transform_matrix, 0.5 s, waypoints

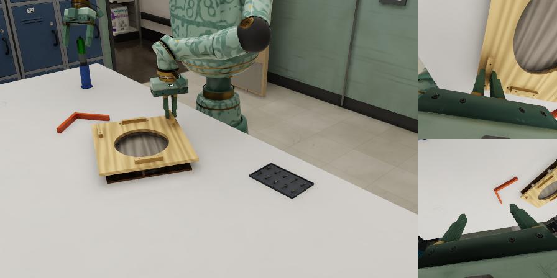R 435 -291 991, 39 30 -87, -41 90 13, 96. L 354 162 836, -1 0 -100, 92 -40 -1, 12. Base. Camera 1091 1198 1402, -58 -67 -46, -76 66 0
right matrix: -0.822 -0.413 0.391 0.435 -0.308 0.901 0.305 -0.291 -0.479 0.130 -0.868 0.991; gripper: 0.096
left matrix: 0.401 0.916 -0.010 0.354 0.916 -0.401 -0.004 0.162 -0.008 -0.007 -1.000 0.836; gripper: 0.012
base: 0.000 0.000 0.000

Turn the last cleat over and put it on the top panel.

right matrix: -0.858 -0.342 0.384 0.436 -0.309 0.940 0.148 -0.326 -0.411 0.009 -0.911 0.992
left matrix: 0.400 0.916 -0.004 0.354 0.916 -0.400 0.001 0.162 0.000 -0.004 -1.000 0.827; gripper: 0.000
